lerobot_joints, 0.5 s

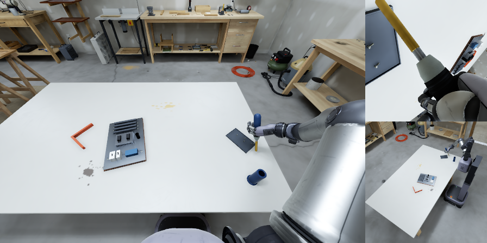R joints 129 32 -28 86 -107 66 -50, 532 -363 901, 90 9 -43, -25 90 -34, 0, tips 14 55 98, 18 61 105, 4 33 102, -11 49 102. Torso joints 740. Base. Head 0 50. Camera 128 -2 1409, 65 0 -76, 0 -100 0
{"j1.pos": 129.3, "j2.pos": 31.8, "j3.pos": -28.1, "j4.pos": 85.9, "j5.pos": -107.4, "j6.pos": 66.0, "j7.pos": -50.1, "grip.pos": 0, "thumb_x.pos": 13.8, "thumb_y.pos": 55.5, "thumb_z.pos": 97.7, "index_x.pos": 17.8, "index_y.pos": 60.9, "index_z.pos": 104.7, "middle_x.pos": 3.8, "middle_y.pos": 33.3, "middle_z.pos": 102.4, "ring_x.pos": -10.6, "ring_y.pos": 48.6, "ring_z.pos": 102.1, "t1.pos": 739.9, "forward.pos": 0.0, "left.pos": 0.0, "turn_left.pos": 0.0, "pan.pos": -0.1, "tilt.pos": 49.6}

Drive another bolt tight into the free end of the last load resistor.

{"j1.pos": 107.7, "j2.pos": 42.3, "j3.pos": -10.6, "j4.pos": 57.2, "j5.pos": -104.9, "j6.pos": 84.1, "j7.pos": -48.6, "grip.pos": 0, "thumb_x.pos": 14.8, "thumb_y.pos": 68.4, "thumb_z.pos": 88.8, "index_x.pos": 17.3, "index_y.pos": 54.5, "index_z.pos": 104.0, "middle_x.pos": 4.9, "middle_y.pos": 27.3, "middle_z.pos": 98.4, "ring_x.pos": -10.7, "ring_y.pos": 49.1, "ring_z.pos": 102.1, "t1.pos": 740.0, "forward.pos": 0.0, "left.pos": 0.0, "turn_left.pos": 0.0, "pan.pos": 0.0, "tilt.pos": 49.6}
